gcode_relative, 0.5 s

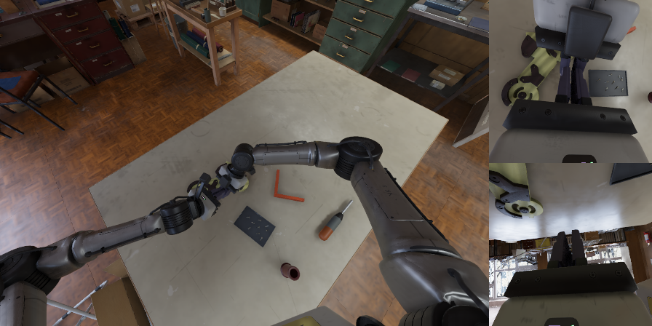R 432 4 127, -31 54 -78, -86 -50 -1, 9. L 421 22 155, 40 -67 -63, -86 -51 -1, 6. Base. Head -16 62. Camera 222 -17 733, 45 -13 -88, -27 -96 0

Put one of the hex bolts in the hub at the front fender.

T1 G91 G1 X13.3 Y-45.5 Z19.2 A-0.4 B0.1 C0.0 S18.3
T2 G91 G1 X4.9 Y-6.4 Z-5.1 A1.6 B0.1 C-2.0 S0.1
